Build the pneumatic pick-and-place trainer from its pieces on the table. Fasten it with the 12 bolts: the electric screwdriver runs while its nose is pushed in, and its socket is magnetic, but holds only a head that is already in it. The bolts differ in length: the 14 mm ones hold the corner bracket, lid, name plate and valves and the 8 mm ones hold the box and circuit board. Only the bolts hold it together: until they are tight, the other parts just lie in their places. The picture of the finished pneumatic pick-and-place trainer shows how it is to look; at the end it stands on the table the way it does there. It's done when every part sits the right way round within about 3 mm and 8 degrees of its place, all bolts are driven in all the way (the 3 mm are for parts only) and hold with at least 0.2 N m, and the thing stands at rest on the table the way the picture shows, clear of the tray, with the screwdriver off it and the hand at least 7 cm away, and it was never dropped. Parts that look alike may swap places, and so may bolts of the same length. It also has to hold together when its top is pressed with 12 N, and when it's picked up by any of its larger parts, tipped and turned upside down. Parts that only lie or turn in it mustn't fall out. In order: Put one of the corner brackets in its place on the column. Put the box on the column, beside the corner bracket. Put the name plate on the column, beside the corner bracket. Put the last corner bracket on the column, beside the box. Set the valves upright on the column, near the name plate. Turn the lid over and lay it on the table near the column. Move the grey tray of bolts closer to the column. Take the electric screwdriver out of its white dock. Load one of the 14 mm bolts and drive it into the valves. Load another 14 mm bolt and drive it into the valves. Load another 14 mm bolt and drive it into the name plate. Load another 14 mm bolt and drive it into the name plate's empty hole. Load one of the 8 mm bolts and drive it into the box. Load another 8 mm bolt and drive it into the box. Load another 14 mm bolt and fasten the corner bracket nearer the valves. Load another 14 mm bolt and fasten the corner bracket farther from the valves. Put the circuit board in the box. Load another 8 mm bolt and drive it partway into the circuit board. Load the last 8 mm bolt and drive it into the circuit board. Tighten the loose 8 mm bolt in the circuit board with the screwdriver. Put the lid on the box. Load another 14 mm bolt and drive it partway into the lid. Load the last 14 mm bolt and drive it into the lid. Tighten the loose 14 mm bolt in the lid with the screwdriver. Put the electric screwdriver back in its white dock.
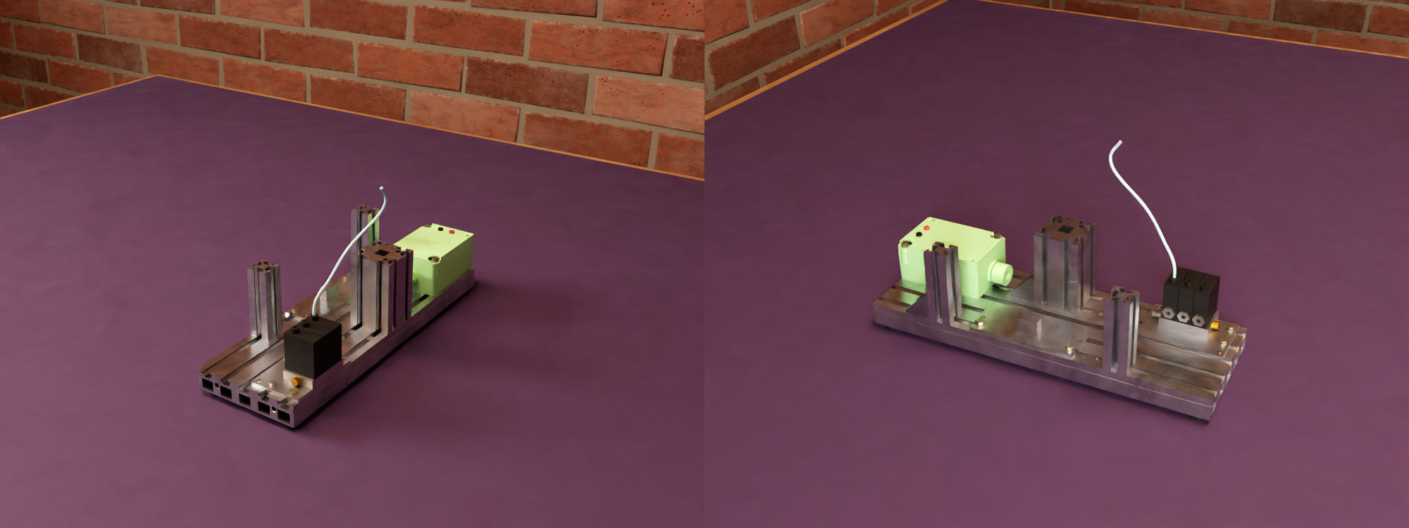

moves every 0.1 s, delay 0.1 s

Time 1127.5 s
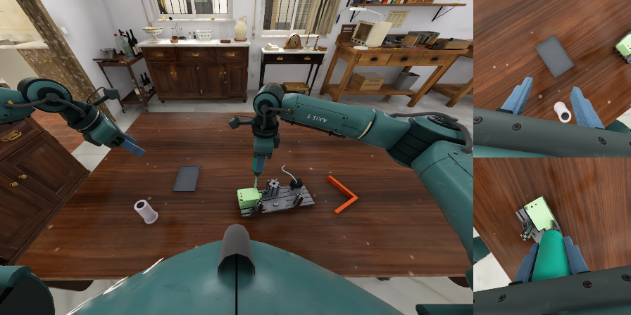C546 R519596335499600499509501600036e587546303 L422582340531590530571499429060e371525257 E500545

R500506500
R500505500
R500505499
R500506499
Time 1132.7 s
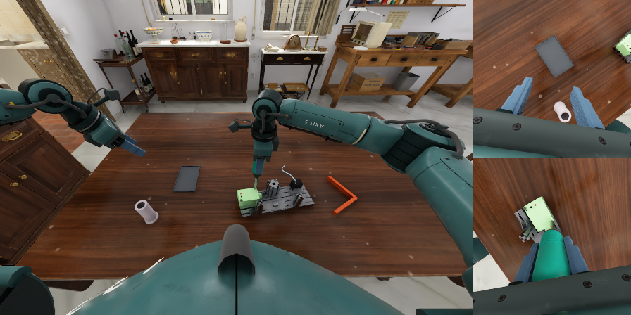C546 R519598335500600499509501600036e587550303 L422582340531590530571499429060e371525258 E500545

hold
hold
hold
hold
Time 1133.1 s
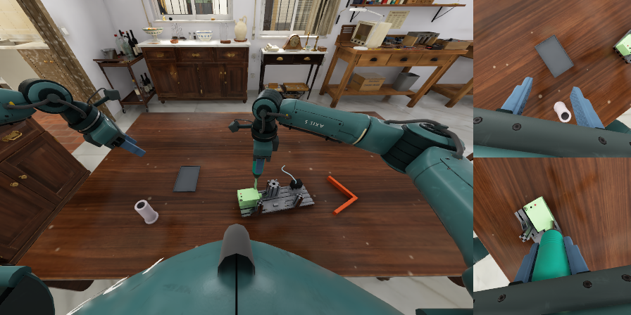C546 R519598335500600499509501600036e587550303 L422582340531590530571499429060e371525258 E500545

hold
hold
hold
hold
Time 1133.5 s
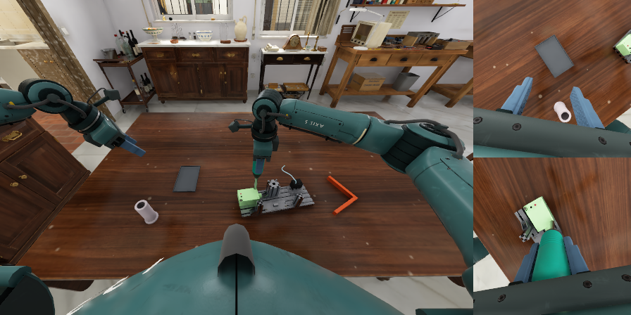C546 R519598335500600499509501600036e587550303 L422582340531590530571499429060e371525258 E500545

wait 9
R500506500
R500505500
R500503500
R501501500
R501498500
R500493500
R500487499
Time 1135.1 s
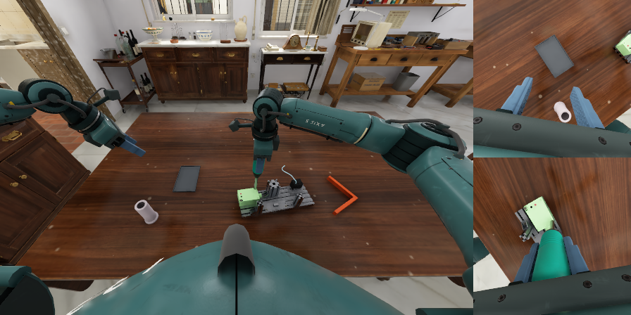C546 R519598335499600499509501600036e587549303 L422582340531590530571499429060e371525258 E500545

R499480498
R495478496
R488483489
R481489482
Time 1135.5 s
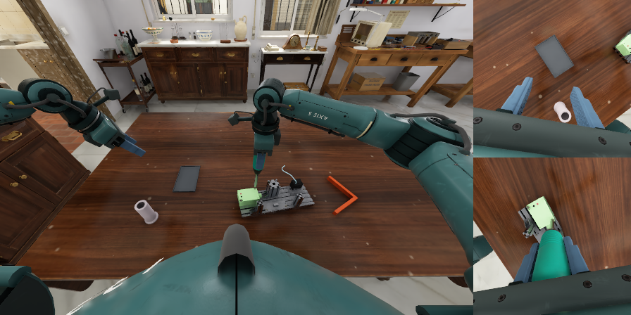C546 R517590333500600499509501600036e585546304 L422582340531590530571499429060e371525258 E500545

R475497475
R474502474
R479504480
R486504487
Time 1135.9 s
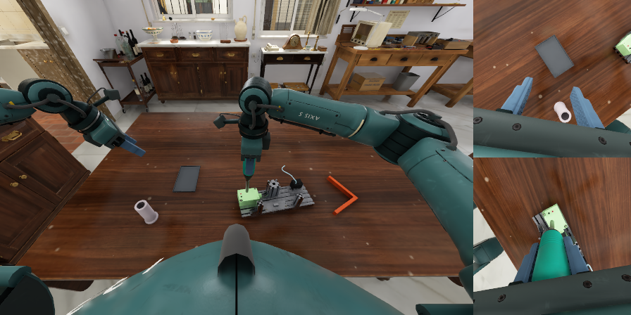C546 R507590324500600500509500600036e579546306 L422582340531590530571499429060e371525258 E500545

R493502493
hold
hold
hold
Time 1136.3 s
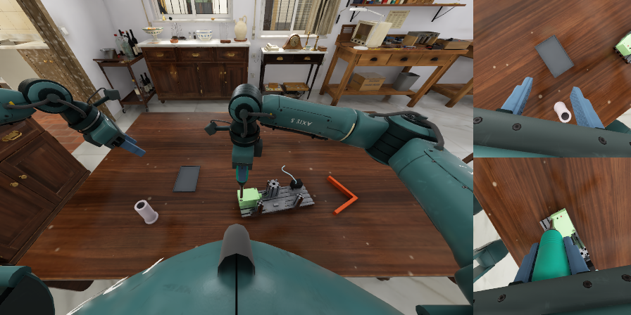C546 R505591321500600499509501600036e578547306 L422583340531590530571499429060e371525257 E500545

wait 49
R500501500
R500503500
R500507500
R499508500
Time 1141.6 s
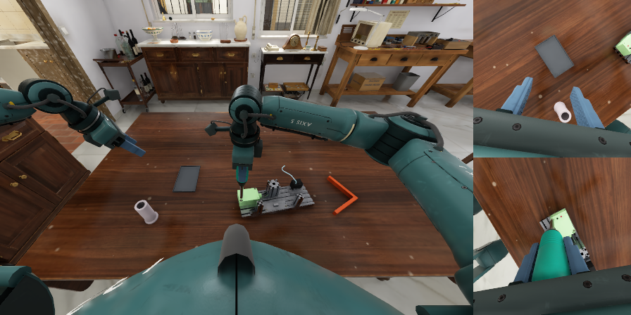C546 R505592321500600499509501600036e578548306 L422583340531590530571499429060e371525257 E500545

R499508500
R500506500
R500504499
hold
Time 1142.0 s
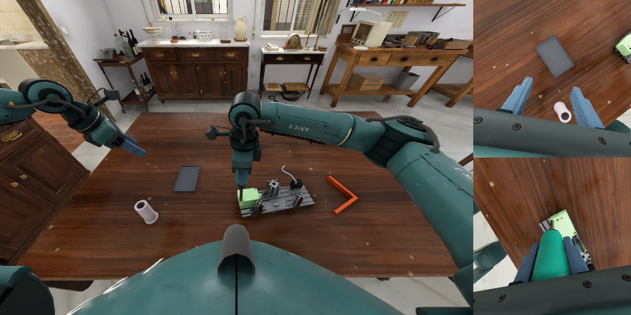C546 R505595321500600499509501600036e578549306 L422583340531590530571499429060e371525257 E500545

R500500500
hold
hold
hold
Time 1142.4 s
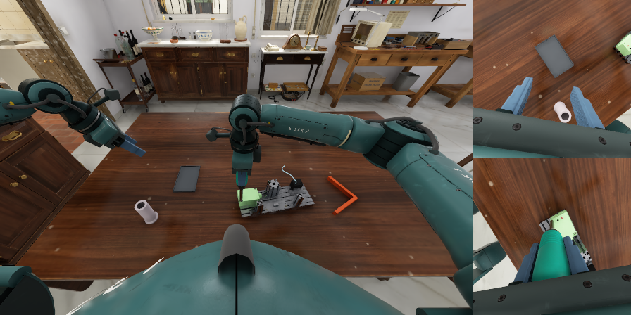C546 R505596321500600499509501600036e578550306 L422583340531590530571499429060e371525257 E500545

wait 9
R500499499
hold
R500500499
hold
R500500500
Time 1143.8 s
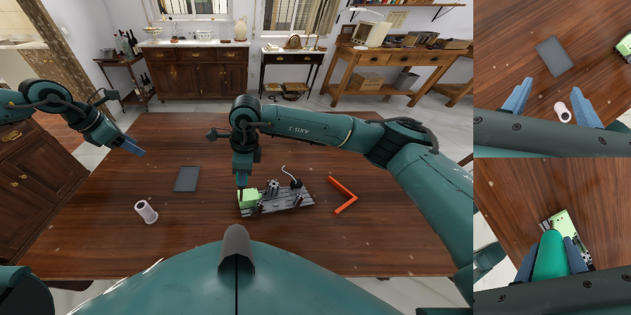C546 R505596321500600499509501600036e578550306 L422583340531590530571499429060e371525258 E500545

R500500500
R500501500
R500501500
R500502500
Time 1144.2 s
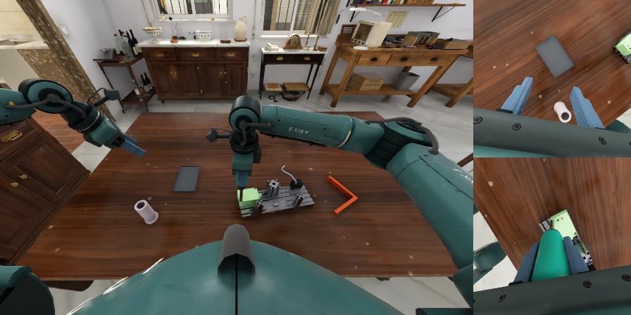C546 R505596321500600499509501600036e578550306 L422583340531590530571499429060e371525258 E500545

hold
hold
R500502500
hold
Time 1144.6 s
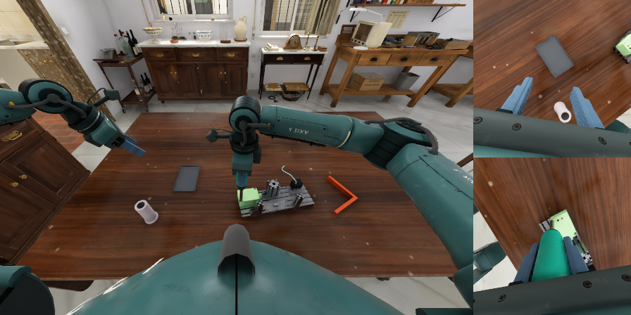C546 R505597321500600499509501600036e578550306 L422583340531590530571499429060e371525258 E500545

hold
R500502500
hold
hold
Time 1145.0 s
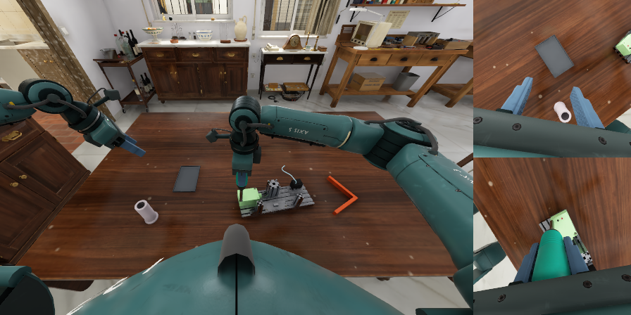C546 R505597321500600499509501600036e578550306 L422583340531590530571499429060e371525258 E500545

hold
hold
hold
hold
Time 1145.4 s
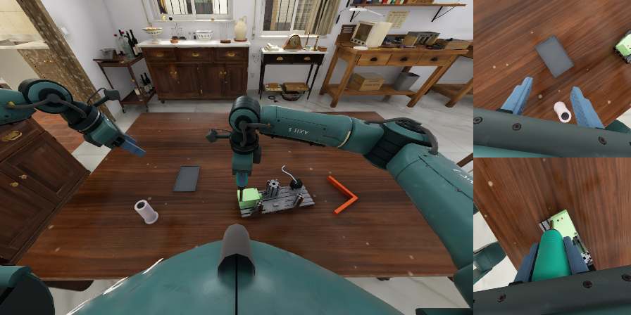C546 R505597321500600499509501600036e578550306 L422583340531590530571499429060e371525258 E500545

hold
hold
hold
hold
